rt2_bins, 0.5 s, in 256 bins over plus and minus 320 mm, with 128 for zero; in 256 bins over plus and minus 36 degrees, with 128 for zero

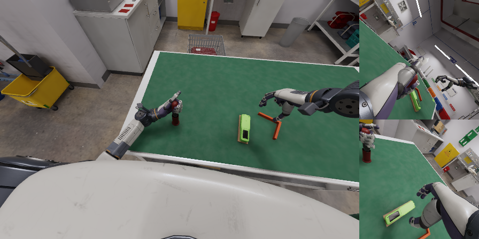R 444 -314 248, 0 0 -100, 90 43 0, 62, tips 15 8 125, 24 85 126, 6 85 125, -10 40 66, -21 39 60. L 450 34 186, -25 -95 18, -97 23 -12, 0, tips 65 -96 79, 21 -35 74, 5 -31 64, -11 -27 59, -28 -39 72. Base. Head 9 60. Camera 116 10 657, 49 8 -87, 15 -99 0

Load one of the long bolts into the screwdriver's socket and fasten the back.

0 128 128 128 128 128 128 91 128 128 128 128 128 128 128 128 128 128 128 128 128 128 128 128 128 126 128 128 128 255 128 128 128 128 128 128 128 128 128 128 128 128 128 128 128 128 128 128 128 128
